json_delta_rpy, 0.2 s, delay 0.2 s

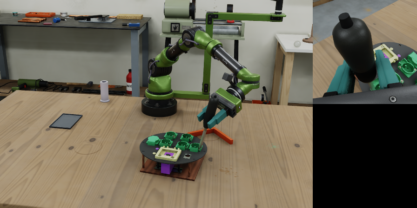R 530 229 952, 60 -65 -47, -63 -74 24, 36. Camera 1726 242 1466, -92 -14 -36, -15 99 1

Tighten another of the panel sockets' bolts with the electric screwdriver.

{"arm": {"position": {"x": -1.4, "y": -2.9, "z": -0.1}, "rotation": {"roll": 0.5, "pitch": -0.4, "yaw": 0.1}, "grip": 0.00}}
